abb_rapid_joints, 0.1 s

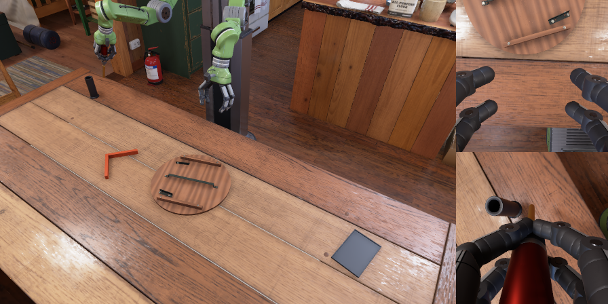R joints 3 -17 59 72 31 -142 -105, 464 -317 990, 0 -39 -92, -86 47 -20, 0, tips 20 -5 145, 18 7 145, -18 7 145, -18 -10 146. L joints 26 -19 81 44 43 -111 101, 528 377 1002, 29 0 -96, 0 -100 0, 70, tips 19 43 145, 18 -43 145, -18 -43 145, -18 43 146. Torso joints 813. Base. Camera 1363 994 1710, -61 -41 -68, -55 83 0
T_ROB_R: MoveAbsJ [2.8,-17.3,58.6,71.8,31.0,-142.3,-105.4], vmax, fine, tool0;
T_ROB_R: g_MoveTo 0.0;
T_ROB_R: Set_thumb [20.3,-4.8,145.4];
T_ROB_R: Set_index [18.4,6.7,145.4];
T_ROB_R: Set_middle [-18.4,6.8,144.9];
T_ROB_R: Set_ring [-18.4,-9.5,145.5];
T_ROB_L: MoveAbsJ [26.1,-18.9,80.6,44.5,43.1,-110.6,101.0], vmax, fine, tool0;
T_ROB_L: g_MoveTo 69.8;
T_ROB_L: Set_thumb [18.8,42.9,145.3];
T_ROB_L: Set_index [18.4,-42.9,145.5];
T_ROB_L: Set_middle [-18.4,-42.9,145.2];
T_ROB_L: Set_ring [-18.4,43.0,145.5];
Set_torso [813.3];
Set_base [0.0,0.0,0.0];

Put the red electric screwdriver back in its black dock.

T_ROB_R: MoveAbsJ [2.8,-17.3,58.8,71.7,31.0,-142.5,-105.2], vmax, fine, tool0;
T_ROB_R: Set_thumb [18.0,3.4,141.3];
T_ROB_R: Set_index [18.4,-6.7,138.9];
T_ROB_R: Set_middle [-18.4,-5.1,138.6];
T_ROB_R: Set_ring [-18.4,3.5,139.3];
T_ROB_L: MoveAbsJ [26.1,-18.8,80.5,44.4,43.2,-110.6,101.0], vmax, fine, tool0;
T_ROB_L: g_MoveTo 69.9;
T_ROB_L: Set_thumb [18.8,43.3,145.8];
T_ROB_L: Set_index [18.4,-43.2,145.5];
T_ROB_L: Set_middle [-18.4,-42.6,145.4];
T_ROB_L: Set_ring [-18.4,43.3,145.5];
